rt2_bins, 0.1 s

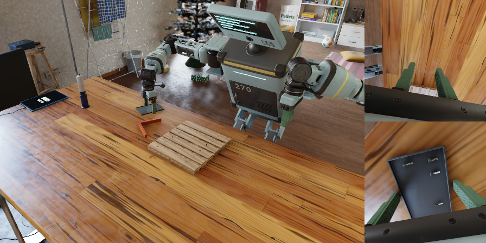R 341 -529 13, 0 0 -100, 41 91 0, 110. L 432 279 267, -1 0 -100, 100 -4 -1, 41. Base. Camera 1392 498 818, -68 -51 -53, -60 80 1

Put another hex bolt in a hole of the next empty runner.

0 128 128 130 128 128 128 0 128 128 128 128 128 128 159 128 128 128
